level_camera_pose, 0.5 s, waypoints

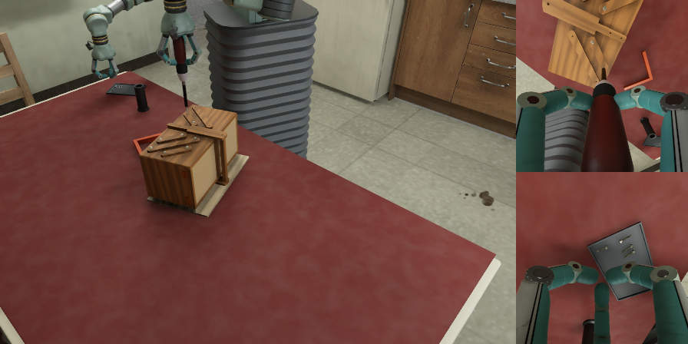R -634 763 1651, 0 100 0, 90 0 43, 11, tips 0 -14 133, 12 7 133, -12 6 132. L -223 493 1158, 0 100 -2, -85 -1 -52, 25, tips 0 23 132, 18 -9 132, -17 -8 132. Base. Camera 835, 0 61 79, 100 1 0
R342691663500600500590500543011t500500500i500500500m500500500 L444623539500600498415499448025t500500500i500500500m500500500 B500500500

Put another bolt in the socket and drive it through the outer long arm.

Rt500501500 L444624539500600498415499448010t500485490i481514482m514509490
